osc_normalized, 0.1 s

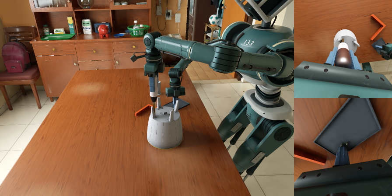R 397 -148 17, -3 21 -98, -99 -12 0, 0. L 545 130 292, -1 0 -100, -38 -93 0, 36. Base. Camera 595 1004 716, -2 -88 -48, -100 3 -3

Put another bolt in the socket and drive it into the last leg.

[0.000, 0.000, 0.000, 0.000, 0.000, 0.000, 1.00, -0.002, 0.001, 0.007, 0.000, 0.000, 0.000, 0.99, 0.000, 0.000, 0.000]
